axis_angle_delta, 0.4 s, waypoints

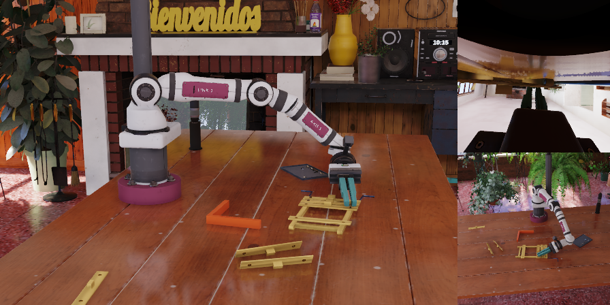R 536 -50 28, 15 -93 -34, 99 15 1, 6. Camera 556 -1611 514, -20 95 -23, 98 20 -1

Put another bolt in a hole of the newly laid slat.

position: 0.0 0.0 -0.1; rotation: 0.97 0.05 -0.25 0.5; gripper: 1.5
